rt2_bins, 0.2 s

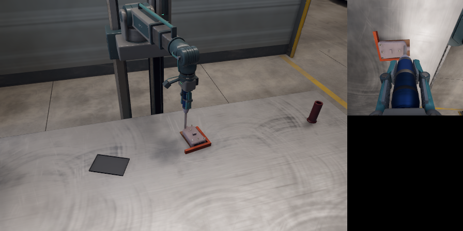R 633 109 187, -1 0 -100, -99 -17 1, 33. Base. Camera 1572 -205 888, -76 21 -62, 26 97 1

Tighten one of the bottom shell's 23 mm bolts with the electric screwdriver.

0 128 128 127 128 128 128 254 128 128 128
